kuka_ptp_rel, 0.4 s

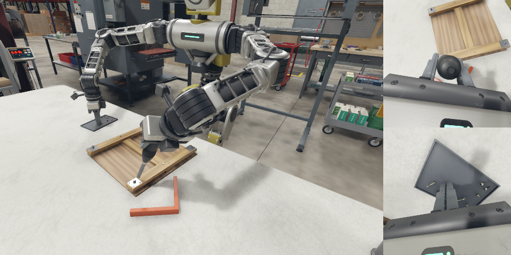R joints 75 62 -107 98 78 -61 78, 403 -334 15, 0 0 -100, -63 -78 0, 2. L joints 81 36 -89 49 132 -83 -117, 555 196 189, -13 -69 -71, -85 45 -28, 36. Torso joints 420. Base. Camera 857 522 481, -73 -49 -48, -58 82 4

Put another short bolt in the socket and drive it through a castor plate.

R: PTP_REL {A1 0.08, A2 -0.04, A3 0.05, A4 -0.10, A5 0.21, A6 -0.13, A7 -0.26}
R: GRIP(0.3)
L: PTP_REL {A1 4.17, A2 0.88, A3 -1.27, A4 10.96, A5 0.13, A6 2.23, A7 6.79}
L: GRIP(25.8)
SET_torso({t1 -1.2})
